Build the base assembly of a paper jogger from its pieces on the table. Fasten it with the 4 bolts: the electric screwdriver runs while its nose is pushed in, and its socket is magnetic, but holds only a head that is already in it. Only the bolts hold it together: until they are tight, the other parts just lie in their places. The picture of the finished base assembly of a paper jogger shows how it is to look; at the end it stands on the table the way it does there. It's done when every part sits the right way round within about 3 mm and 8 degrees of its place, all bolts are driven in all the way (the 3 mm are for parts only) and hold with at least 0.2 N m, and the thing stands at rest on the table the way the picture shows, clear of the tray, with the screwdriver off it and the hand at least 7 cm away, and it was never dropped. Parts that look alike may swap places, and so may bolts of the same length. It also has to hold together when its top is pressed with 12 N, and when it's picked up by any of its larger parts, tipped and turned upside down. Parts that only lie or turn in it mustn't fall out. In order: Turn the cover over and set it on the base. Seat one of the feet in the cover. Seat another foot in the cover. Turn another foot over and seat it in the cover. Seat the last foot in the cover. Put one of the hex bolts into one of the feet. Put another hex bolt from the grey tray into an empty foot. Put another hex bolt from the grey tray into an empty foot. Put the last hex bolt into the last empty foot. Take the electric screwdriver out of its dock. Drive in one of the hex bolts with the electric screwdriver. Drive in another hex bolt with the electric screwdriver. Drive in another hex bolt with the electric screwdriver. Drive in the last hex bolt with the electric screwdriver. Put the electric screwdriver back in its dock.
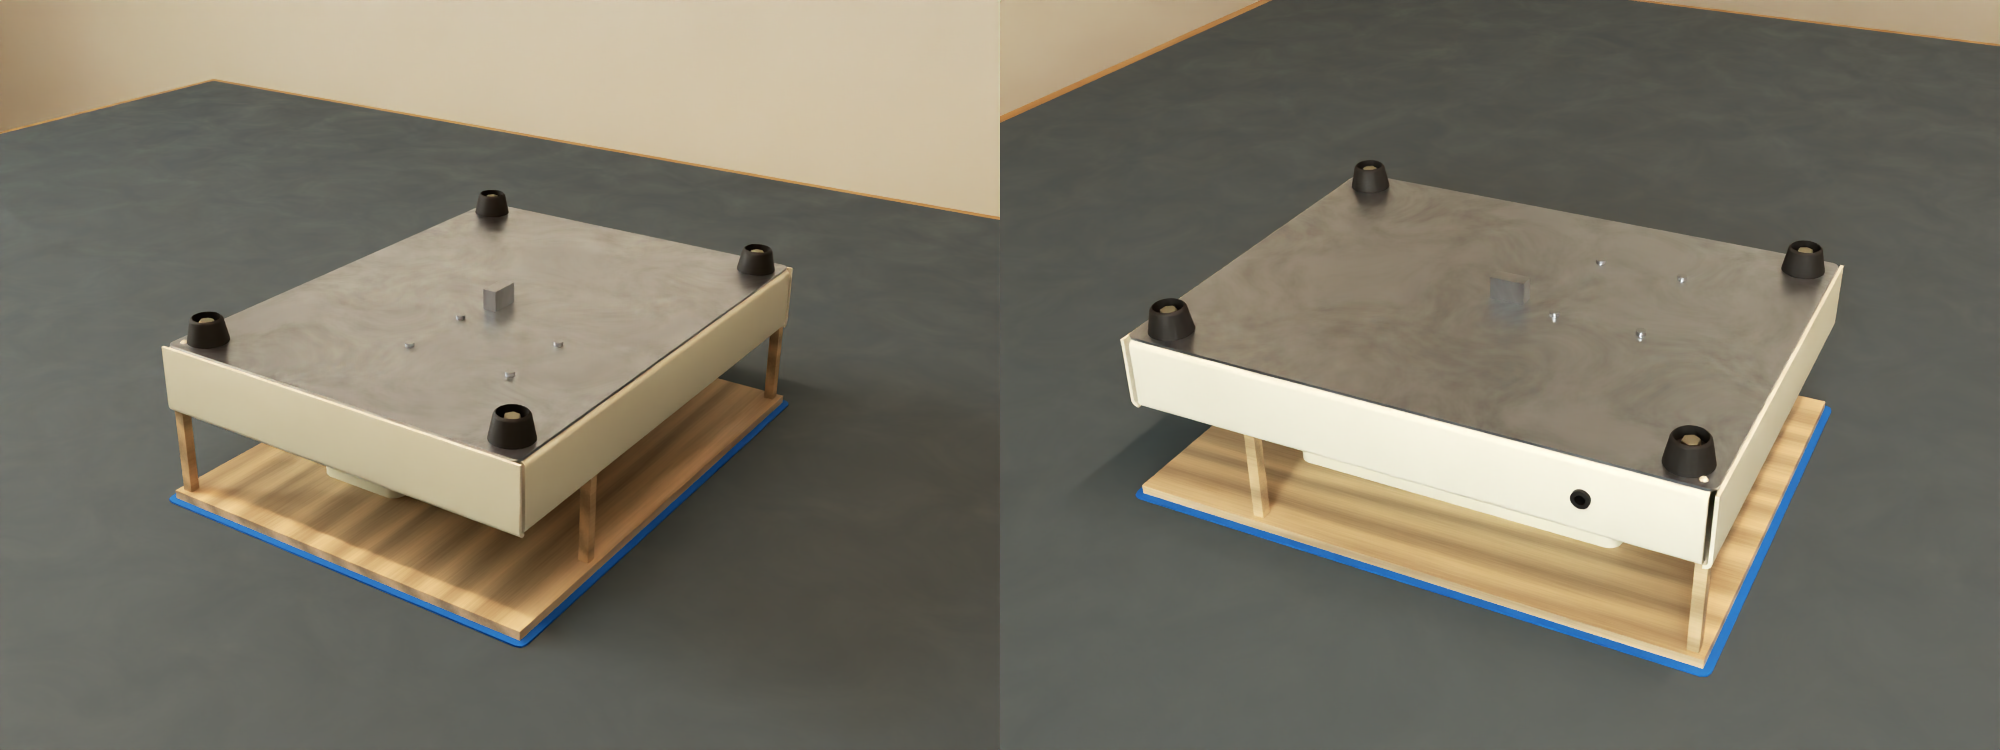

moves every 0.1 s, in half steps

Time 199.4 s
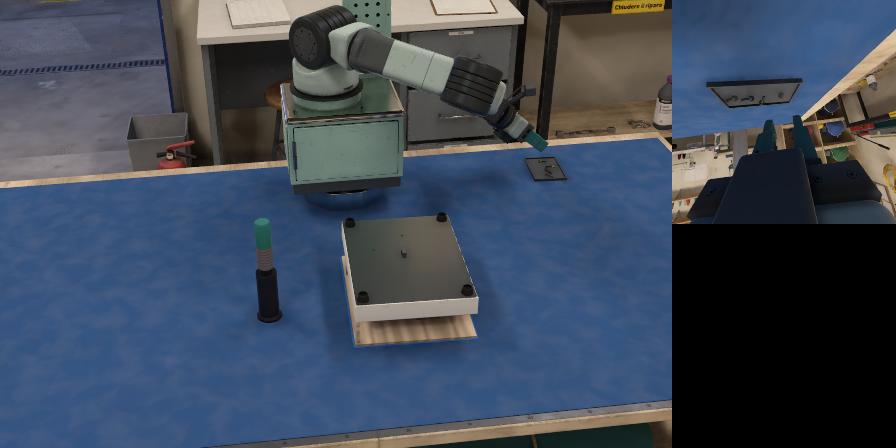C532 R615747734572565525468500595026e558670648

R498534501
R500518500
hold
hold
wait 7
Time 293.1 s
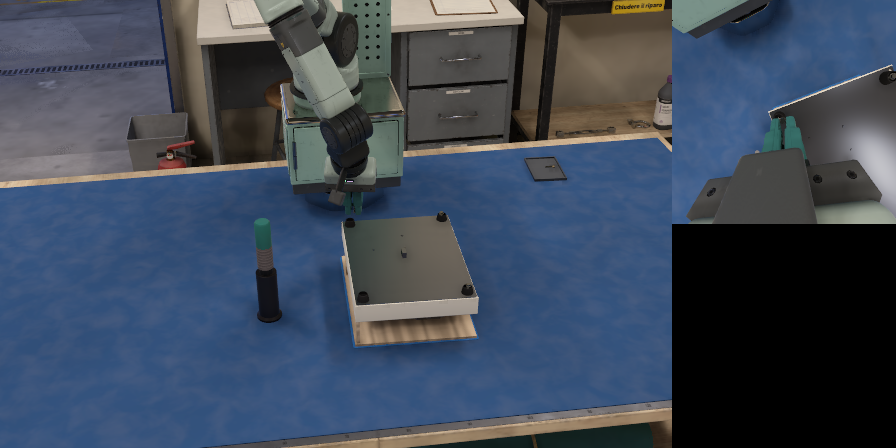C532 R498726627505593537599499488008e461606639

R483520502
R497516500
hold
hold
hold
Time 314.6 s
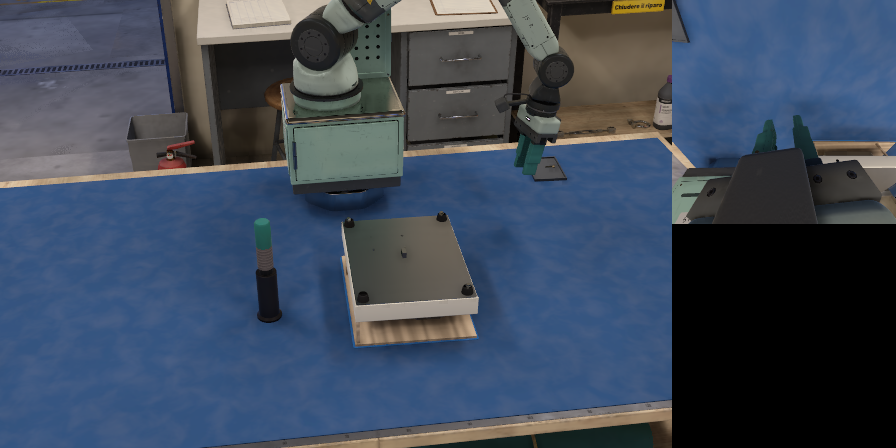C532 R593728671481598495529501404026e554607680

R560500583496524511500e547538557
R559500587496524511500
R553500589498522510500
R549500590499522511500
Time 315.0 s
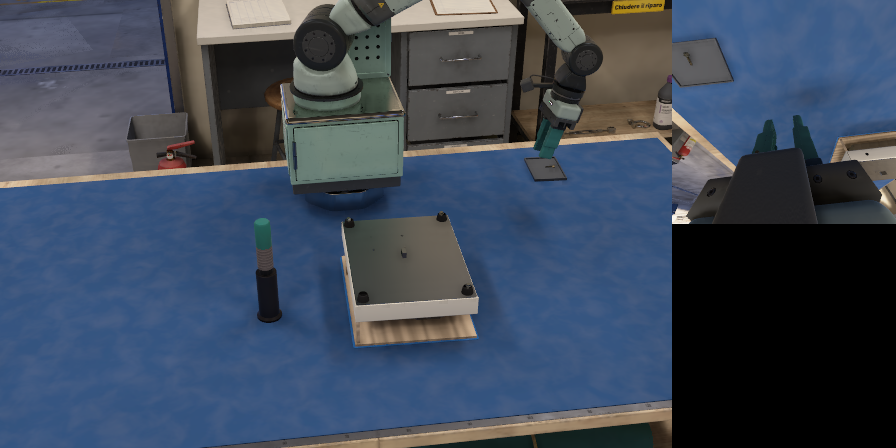C532 R606728689472596497511500401026e563615692

R546500593499522511500
R540504595501520510500
R535508596501520510500
R531520597501520510500
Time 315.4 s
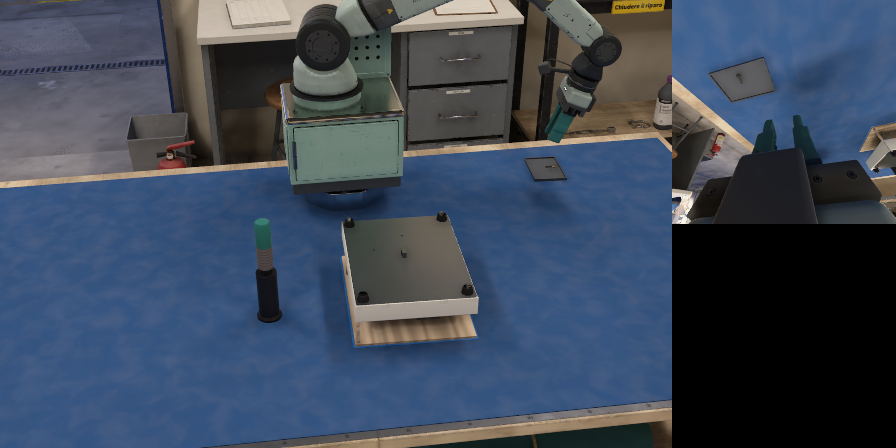C532 R615728711463593502495500400026e570627702

R527536590501518507500
R523560573501516507500
R517574551501512504500
R508572528501506502500
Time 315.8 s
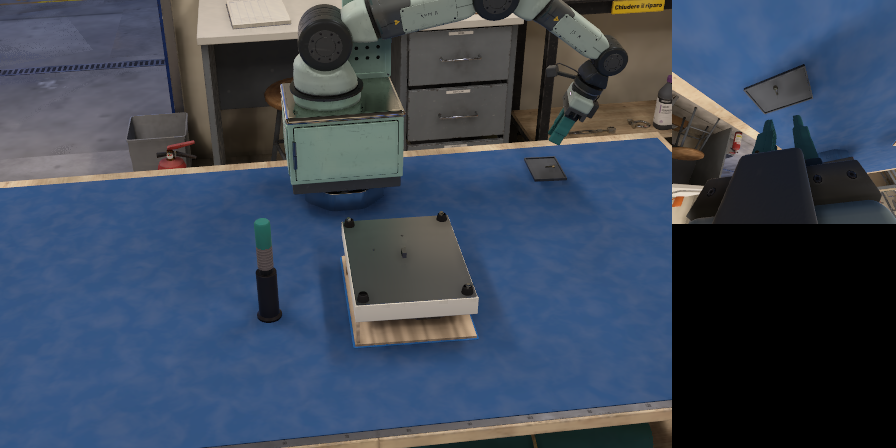C532 R620740727459591507483500401026e576645710

R503560510
R503542503
R503524500500500500500
R500512500
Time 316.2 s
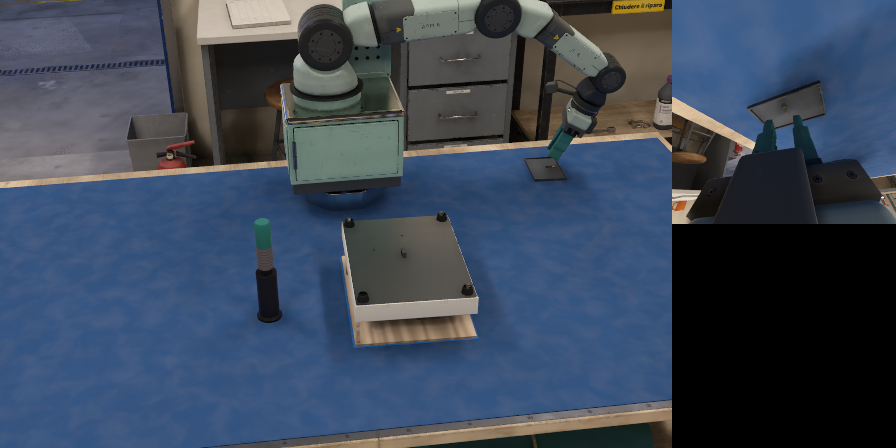C532 R621750728458591508483500402026e577653711

hold
hold
hold
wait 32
R499504498500500500496
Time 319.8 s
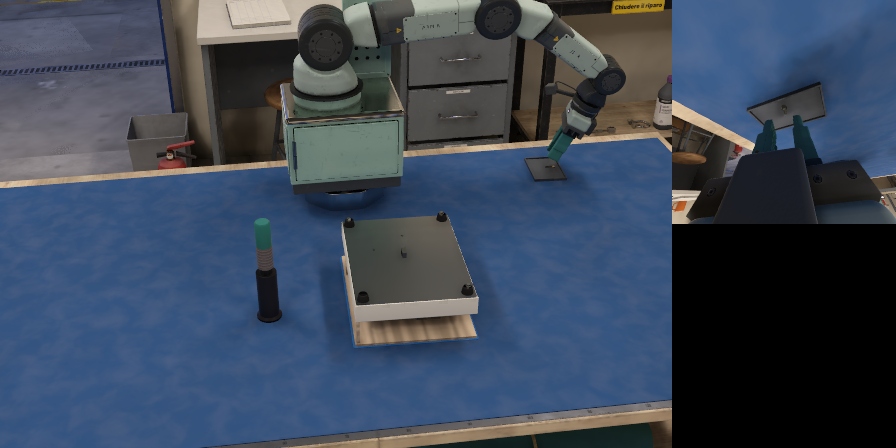C532 R621750728458591508483500402026e577653711

R496512498
R493520498502502499496
R493528498
R493528498500500500496
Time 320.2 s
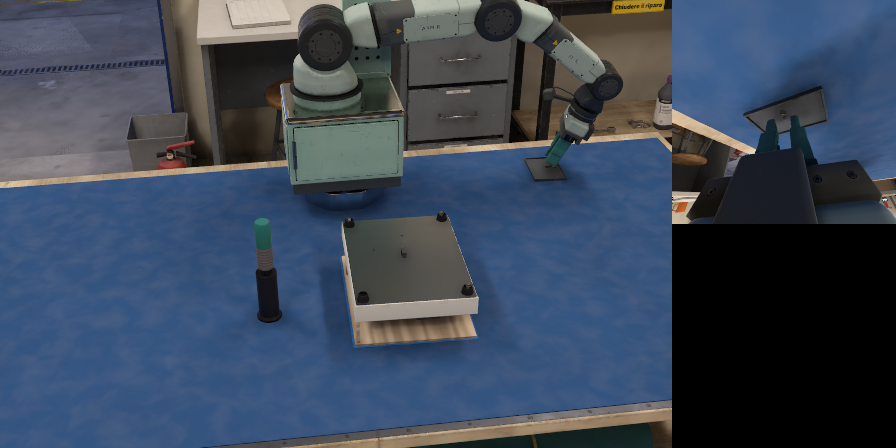C532 R620754728459591509482501402020e578655711

R496520498500500500500
R500510500
R500504500
R498502501500500500496
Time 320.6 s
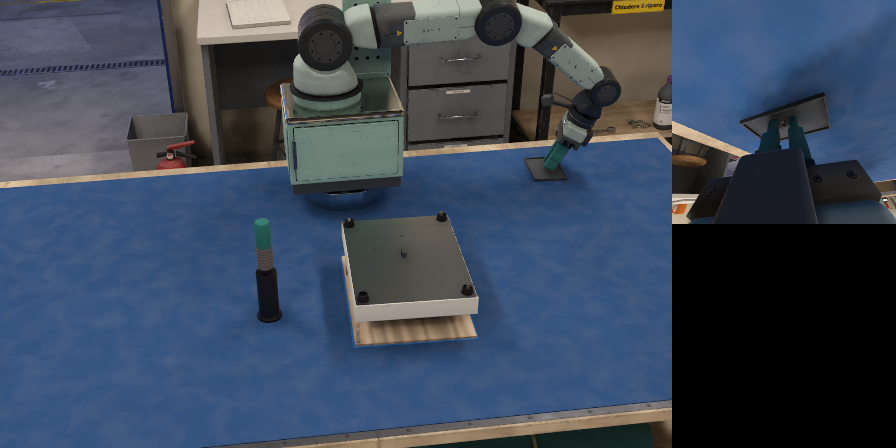C532 R619757728459591509482501402016e578657711

hold
R498502501500500500497
hold
R498502501500500500497
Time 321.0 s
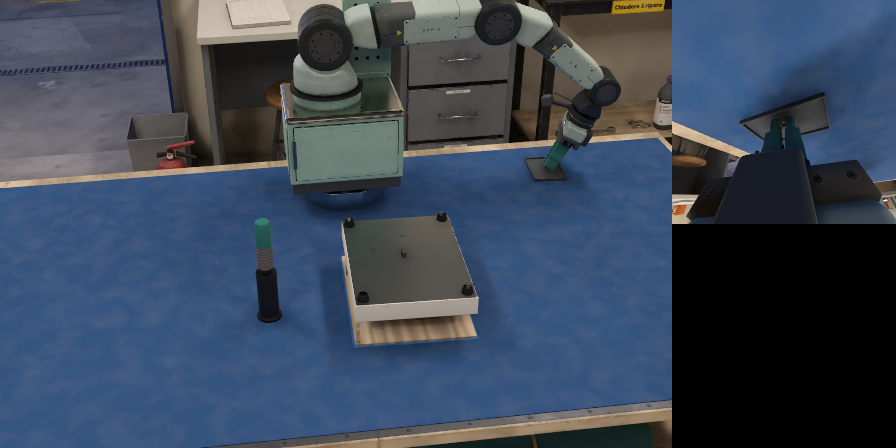C532 R619757728459591508482501402009e578656711

hold
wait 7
R500500500
R499492498
R493482495500502500500
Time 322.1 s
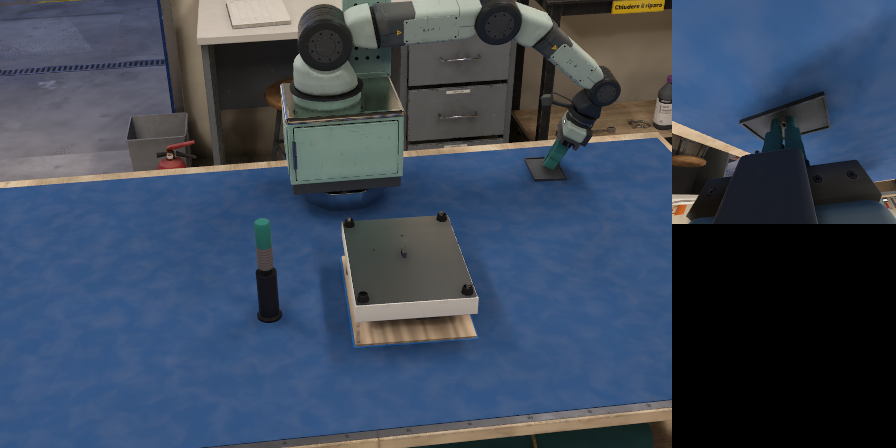C532 R619756727459591508482501402008e578656711

R475482480502512499500
R452490465500522500500
R435494453500530500500
R426498448501534502500
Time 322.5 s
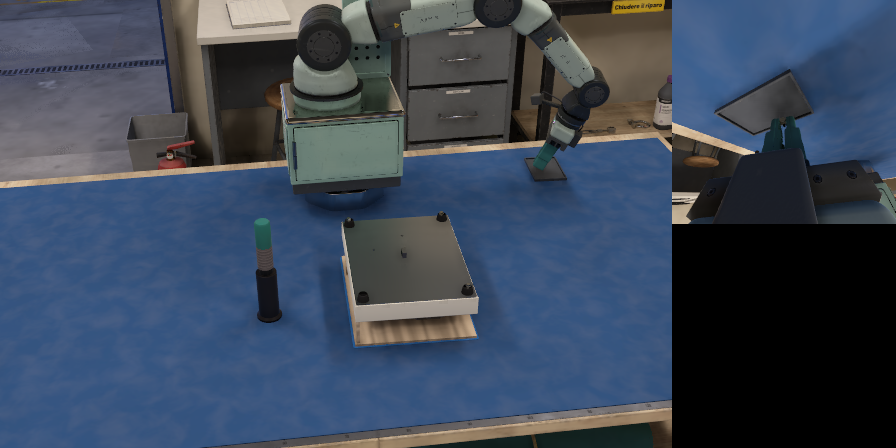C532 R610754721461591514467501405008e576643704

R424498442501534502500
R423498445500534500500
R429498448500532500500
R437500454500528500500
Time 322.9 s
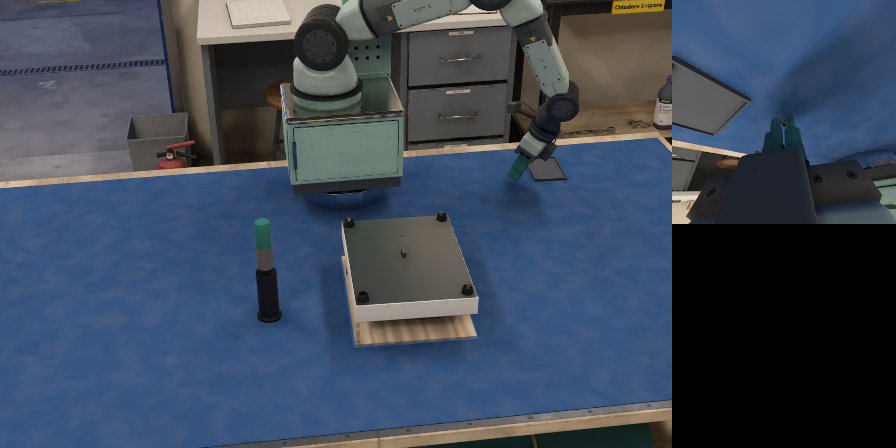C532 R593753709466591524444501417008e571631691

R454508465500520500500
R470516478500514503500
R485518489
R495516497500502500500
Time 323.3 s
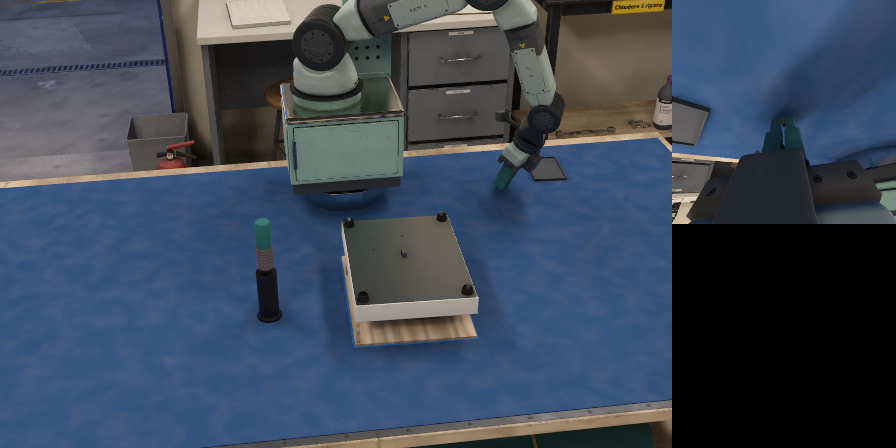C532 R586756703468591528435501424008e569629685

R500512500
R500504500500500500503
hold
hold
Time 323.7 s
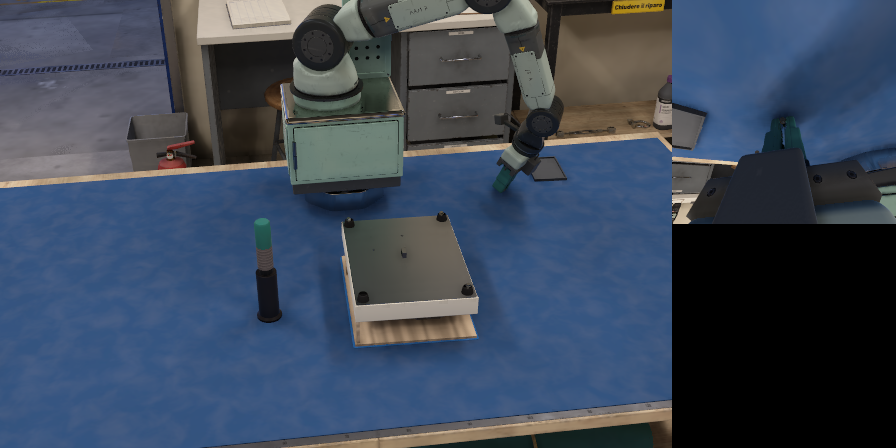C532 R586757703469591528435501424010e569630684

R500500500503500503500
R500498500505500506500
R500498500509500511500
R502498499514500517500
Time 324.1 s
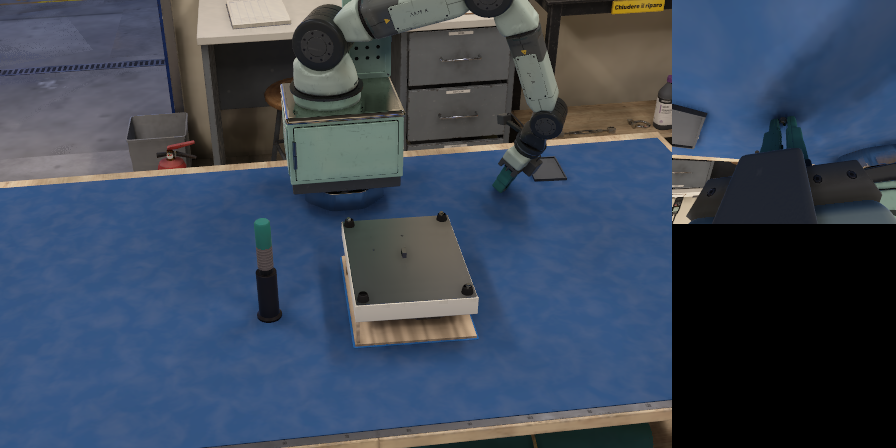C532 R586757703465588531435501424011e570633683

R502496499520500523500
R502496499522500526500
R502498499522500526500
R502498499522500526500
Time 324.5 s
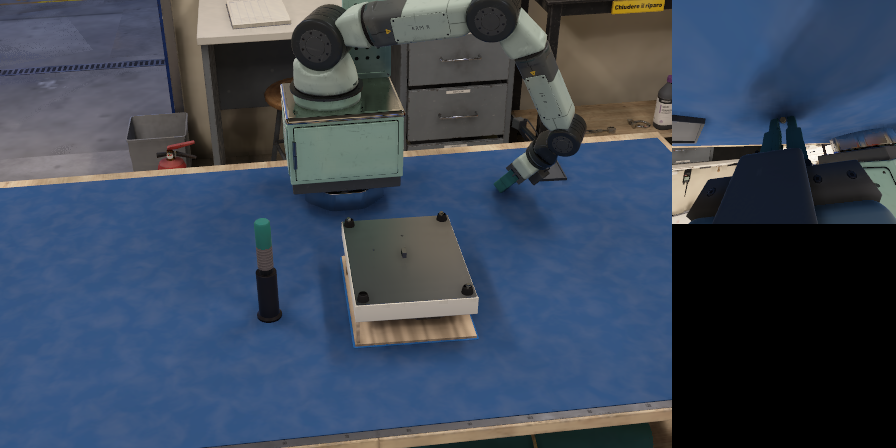C532 R586756703450574544435501424011e572644677

R502496499522500526500
R502498499521500524500
R502500499517500520500
R502500499514500517500
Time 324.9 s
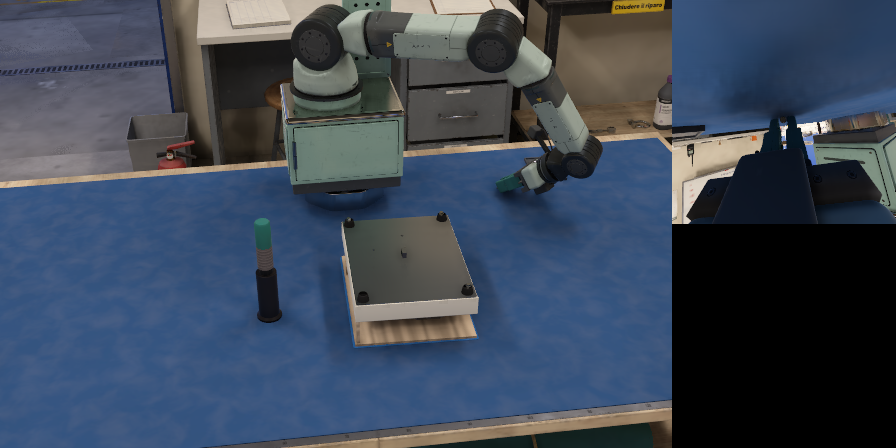C532 R587756703438557554435501424011e573659674

R500500500510500512500
R500502500505500506500
R500502500503500503500
R500500500501500502497
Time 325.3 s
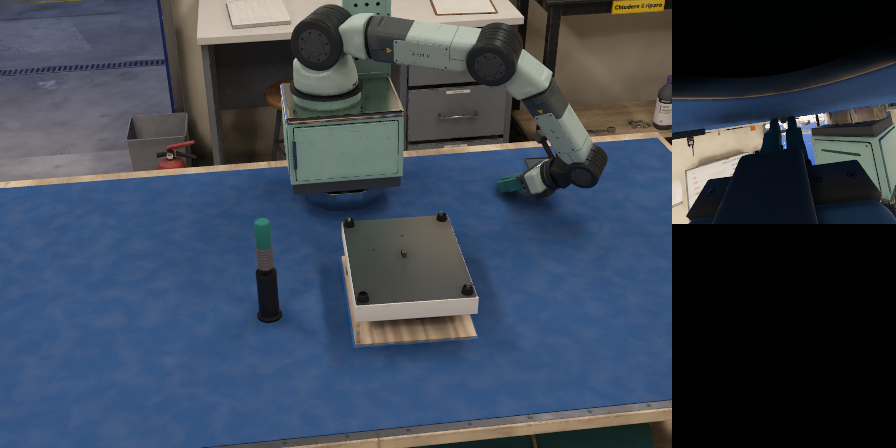C532 R587756702435550557435501424011e573664674

hold
hold
R500502500500500500497
hold
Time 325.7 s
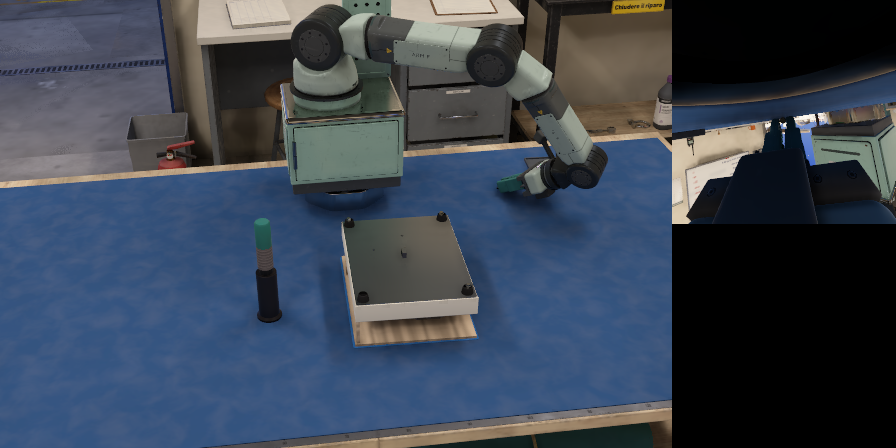C532 R587756702434549557435501424008e573665674

hold
hold
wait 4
Re494502484
hold
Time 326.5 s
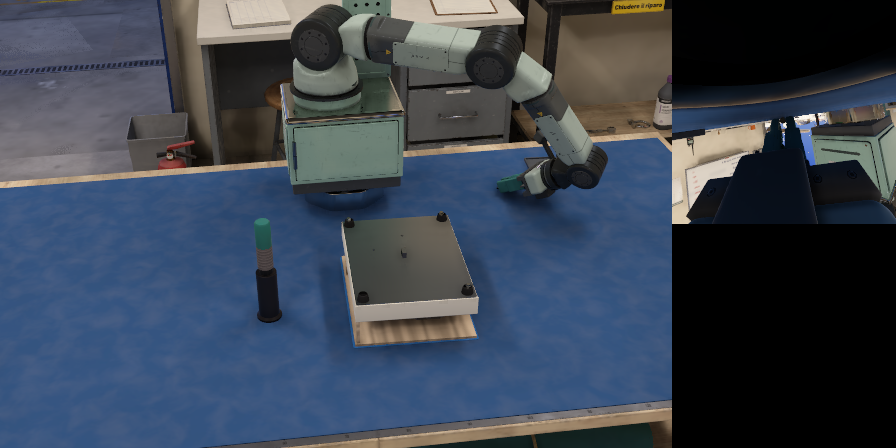C532 R587756702435549557435501424008e572665672

hold
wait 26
R500496500
R500486500
R500466500
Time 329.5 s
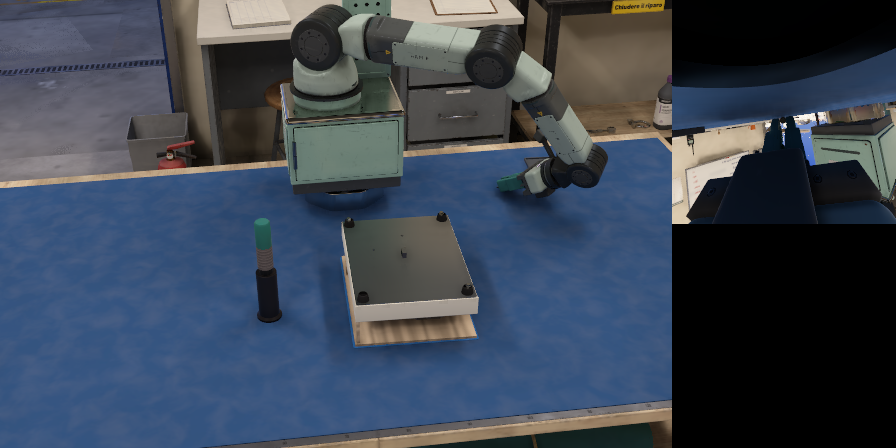C532 R587755702434549557435501424008e572664672

R500440497
R498422491499502498500
R491410481499506498500
R483412465499512498500
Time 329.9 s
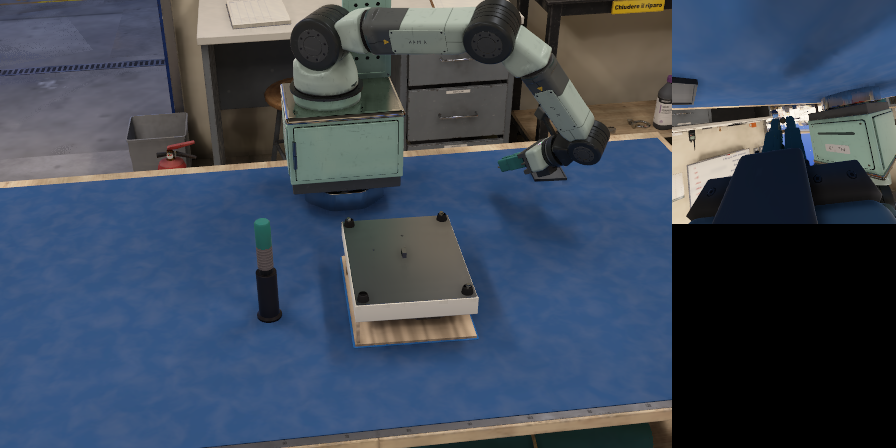C532 R586739700436551558433501426008e569648669

R474426446499516498500
R467446428497520500500
R462468419497524500500
R460484410495526497500
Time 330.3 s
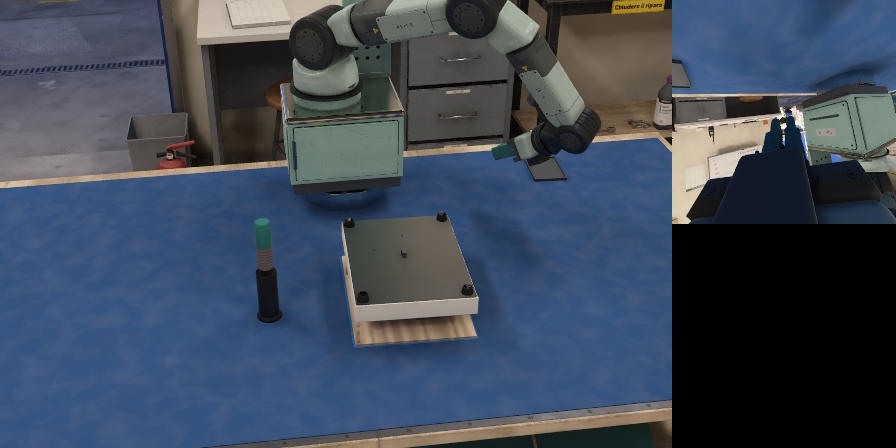C532 R579726686447553566422501437008e559633658

R460496410492526494500
R460500410489528494500
R459500409486528493500
R459500409482528492500
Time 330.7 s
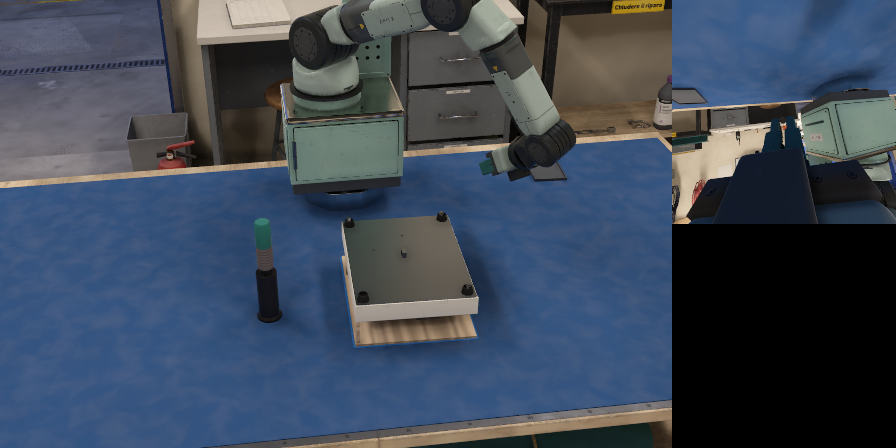C532 R570726666464560571411500454008e547626647

R457500407479528491500
R457502407478526490500
R456502409474526491500
R454502407472526492500
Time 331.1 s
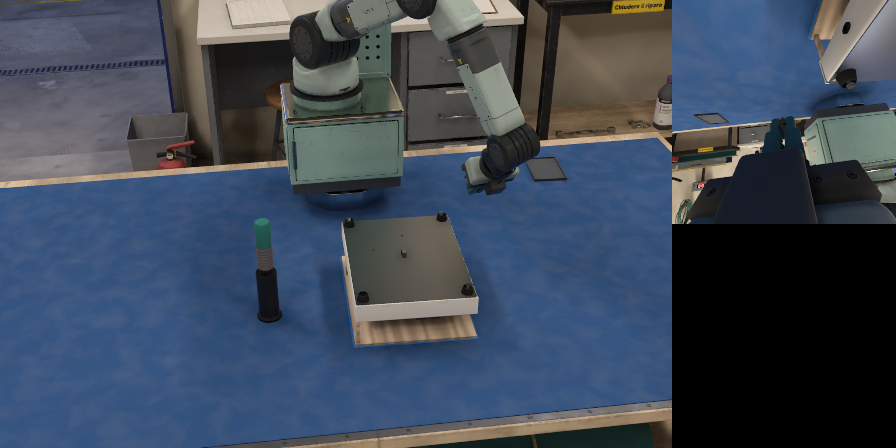C532 R560726645484574565403501474008e534618642

R454502407471526494500
R450504406468526496500
R450502408466524497500
R446500407466524497500
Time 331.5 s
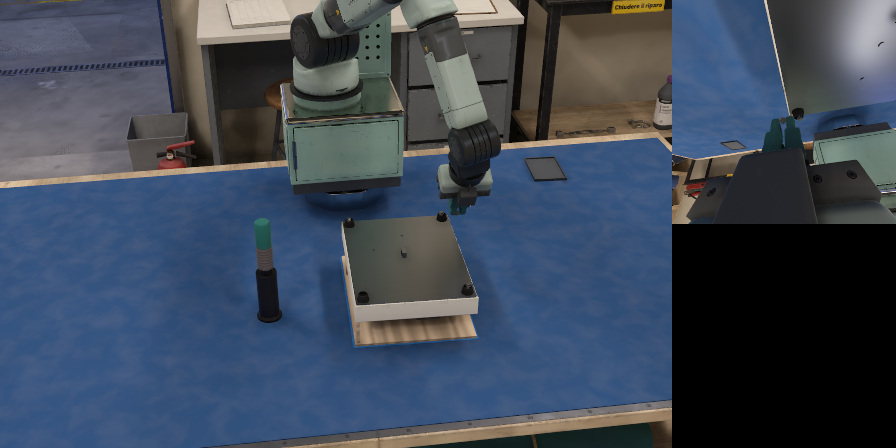C532 R549727624498588547400501494008e524611640

R444500408465524499500
R442500408463522500500
R440498409463522503500
R437498412463522506500
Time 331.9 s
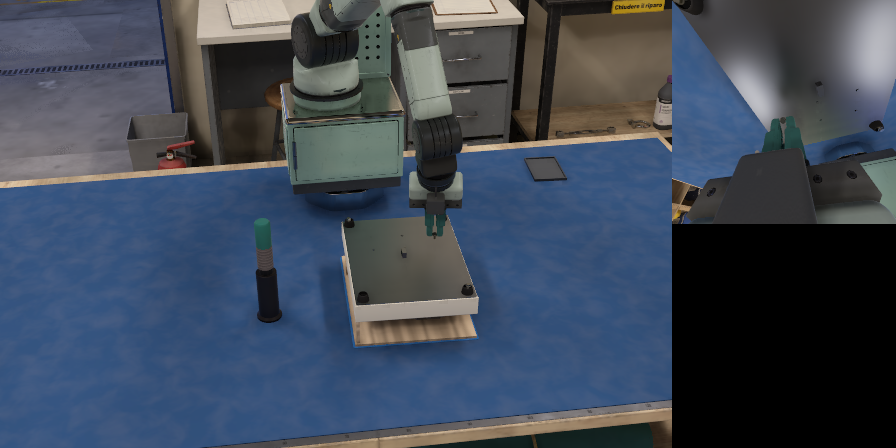C532 R536726604504598521401501512008e517606641

R433498413463520506500
R431496414461520507500
R428496414462520509500
R427496418464518510500
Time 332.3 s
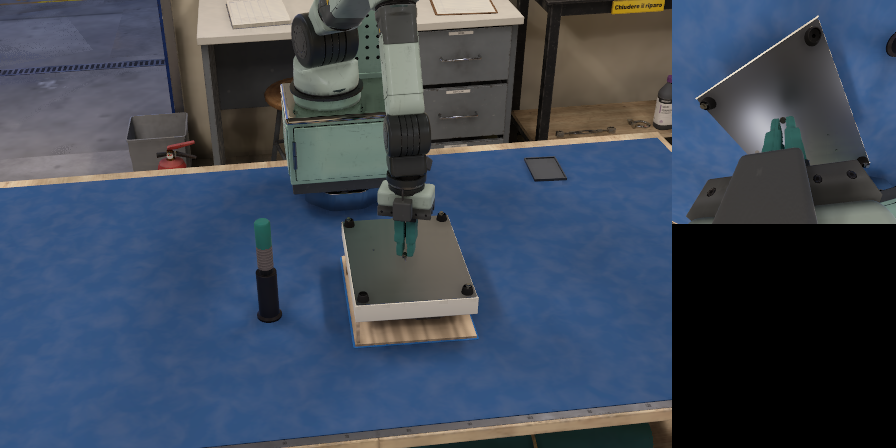C532 R521726585500600493404501527008e515605641

R424498421464518513500
R431500432468516512500
R446506446474512509500
R463512463482508507500
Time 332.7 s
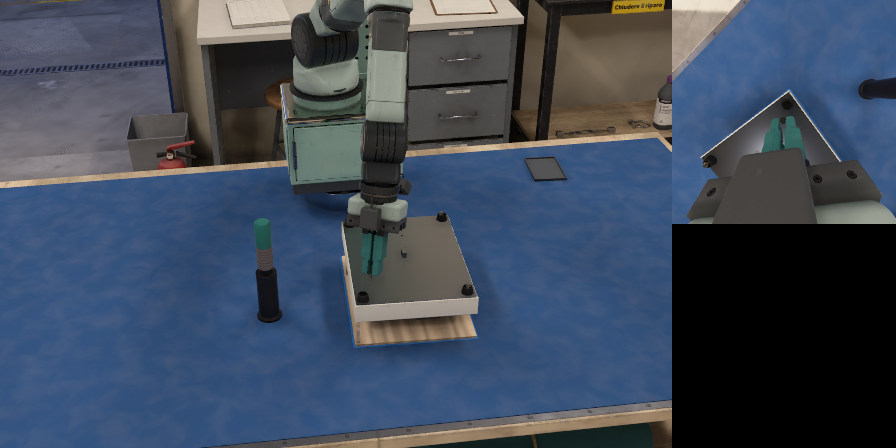C532 R506726570489595471407501538008e516607639

R483518483490504503500
R495516494
R498510501
hold
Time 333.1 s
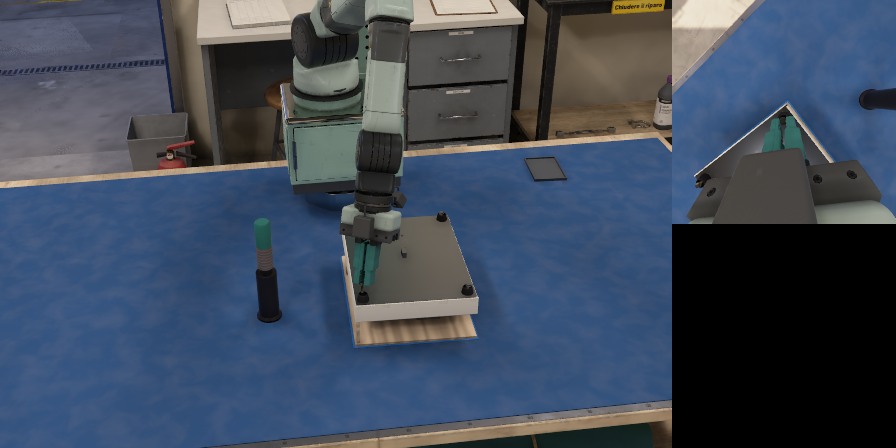C532 R503729567487593467408502539008e517610637

hold
hold
R500500500
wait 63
R500504500498500501500
R501506502
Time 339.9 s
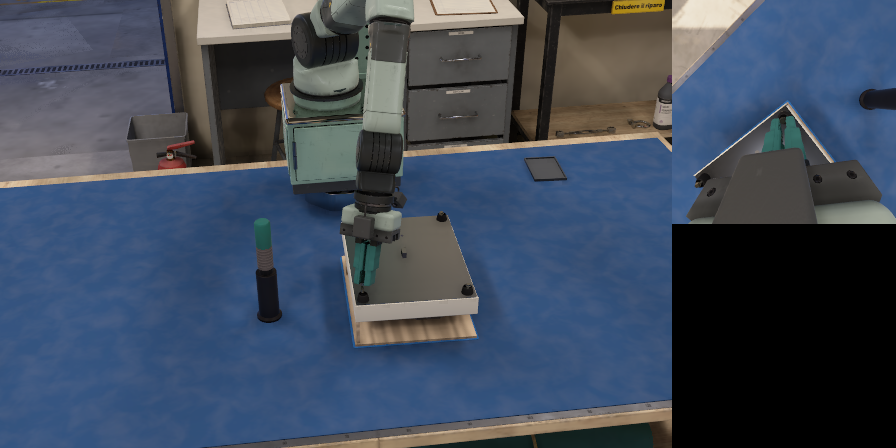C532 R503729568487593466408502539008e517610637

R501506502
R500506500
R500506500
R500506500
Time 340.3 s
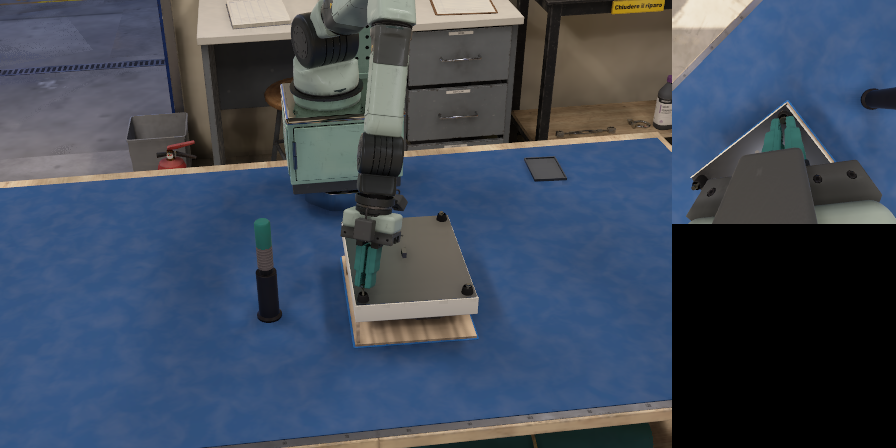C532 R504730568487593466408501539008e518611637

hold
R500504500
hold
hold
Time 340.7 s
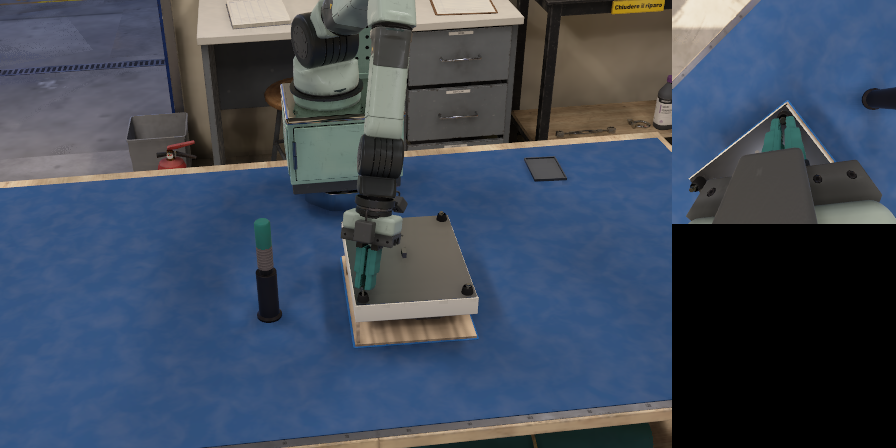C532 R504731568487593466408501539008e518611637

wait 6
R499500498
hold
R500500500502500499500
R500498500
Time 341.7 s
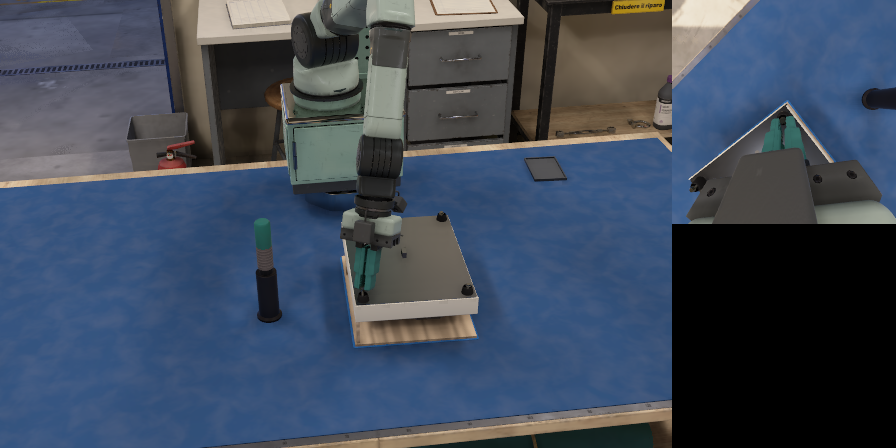C532 R503731568487593467408502539008e517611636

hold
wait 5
R500502500
R500504500
R500506500
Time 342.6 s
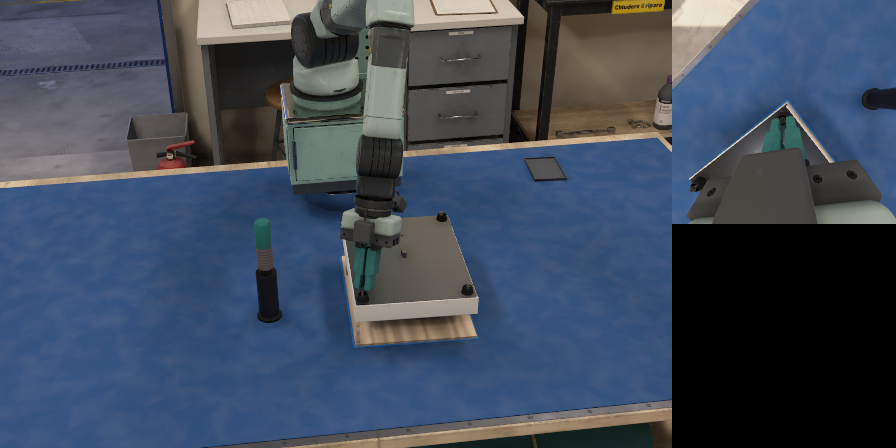C532 R503731568487593467408502539008e517611636

R500508500498500501500
R501508502
R500500500502500499500
hold
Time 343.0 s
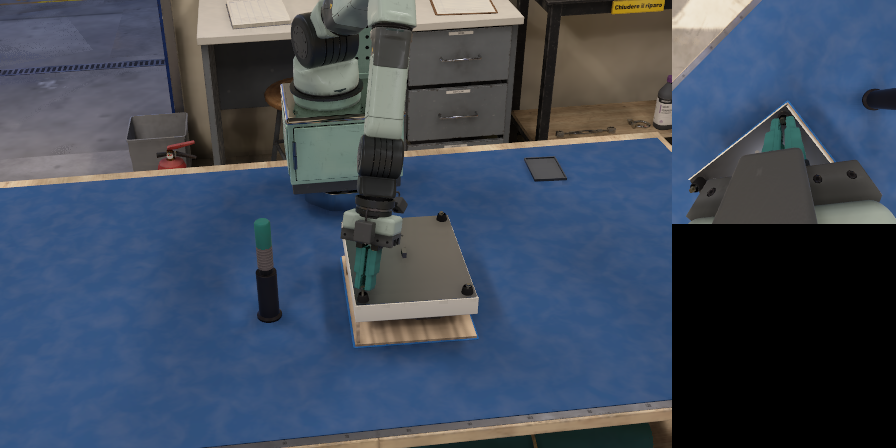C532 R504731568487593466408502539008e517611636

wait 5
R500504500
R500506500
R501508502500500503500
R501510502
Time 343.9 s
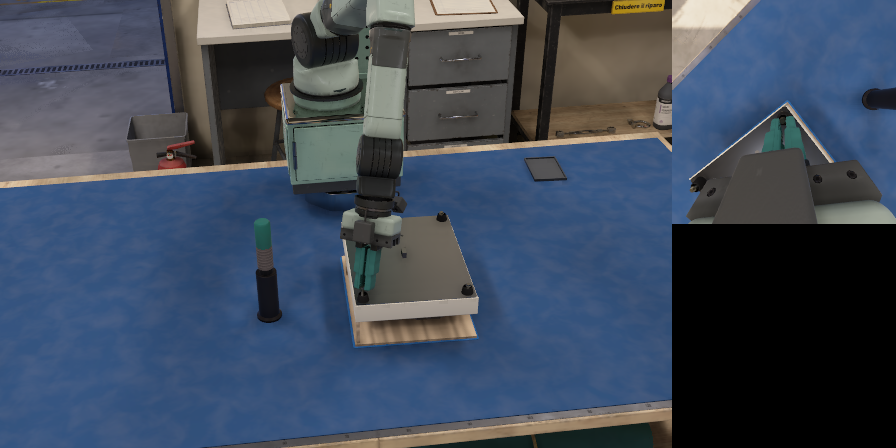C532 R503731568487593466408501540008e518612636

hold
R500500500500500500500
hold
hold
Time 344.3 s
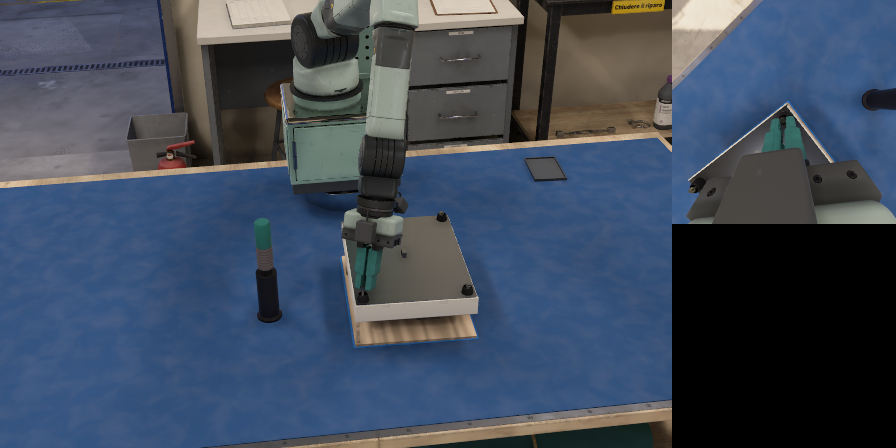C532 R504731568486593465408501539008e519612637

hold
hold
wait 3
R498498501
hold
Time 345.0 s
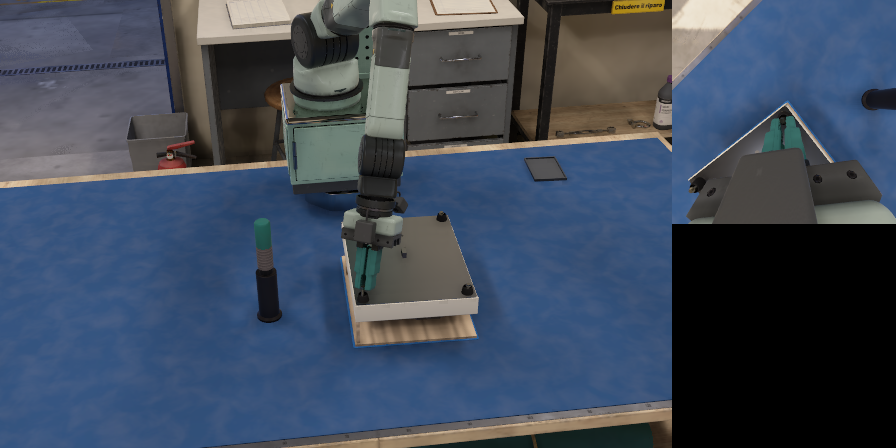C532 R504731568486593466408501539008e518612637

hold
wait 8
R498502501
R498504501
R500506500
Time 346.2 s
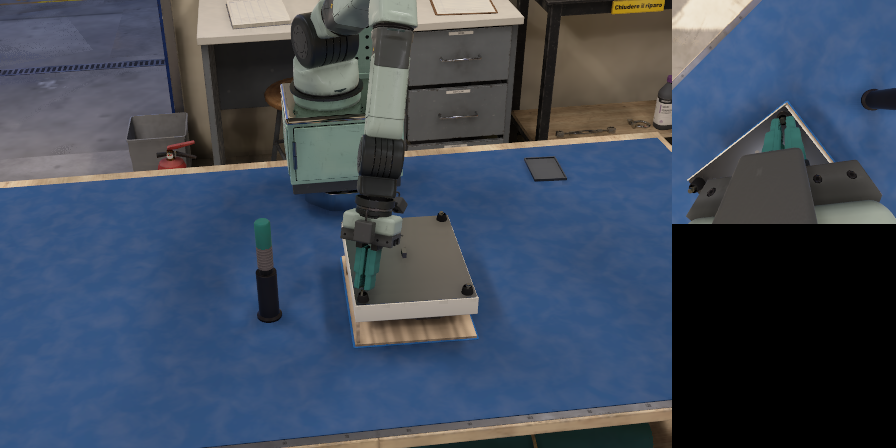C532 R503731568486593466408501539008e518612637

R500508500
R500500500
hold
hold
hold
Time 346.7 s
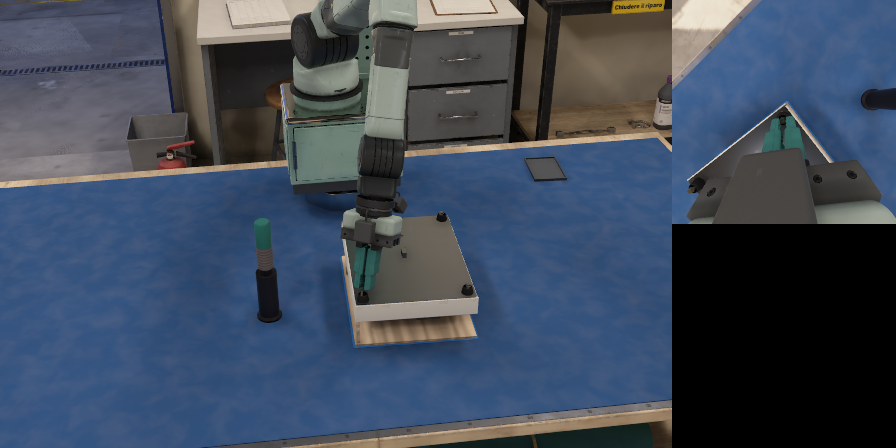C532 R503731568486593466408501539008e518612637

hold
hold
hold
hold
hold
hold
R502498499
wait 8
R500502500
R500504500
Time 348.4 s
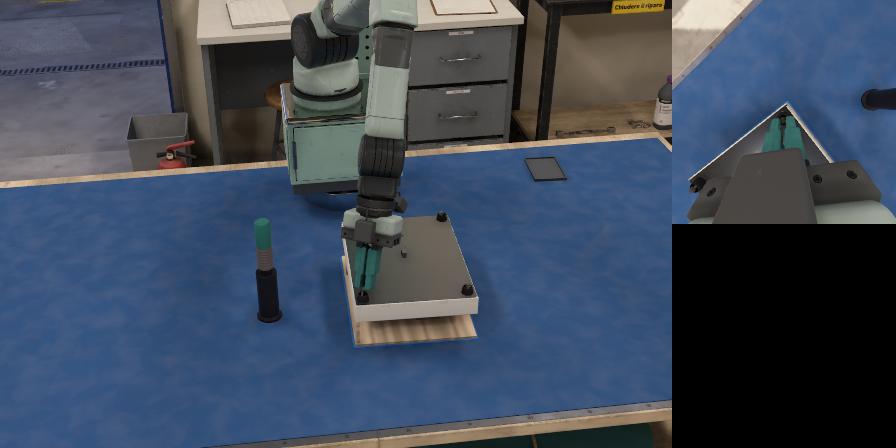C532 R504731568486593466408501539008e518612637

R500506500
R500506500
R498508501500500497500
R500500500500500500500
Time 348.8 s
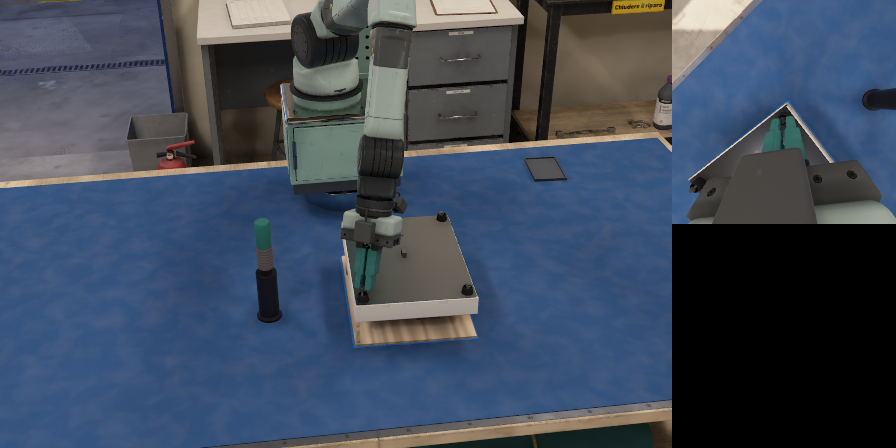C532 R503731568487593465408502539008e518612637

hold
hold
hold
hold
hold
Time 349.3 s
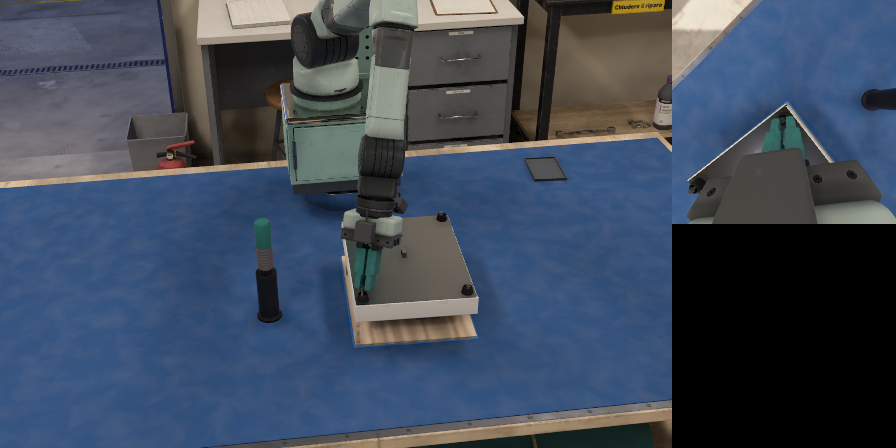C532 R503731568486593465408501539008e519612637

R500498500
R500492500
R500488500
R500490500
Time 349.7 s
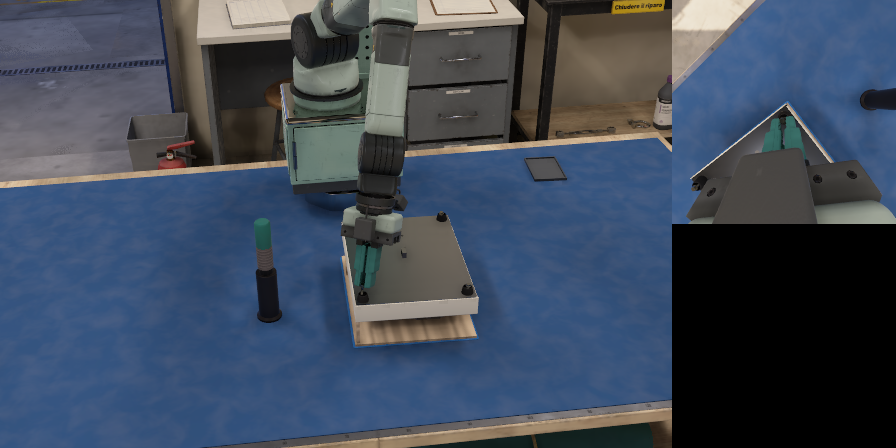C532 R503730568486593465408501539008e518611637

R500492500
hold
hold
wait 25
R500502500500500497500
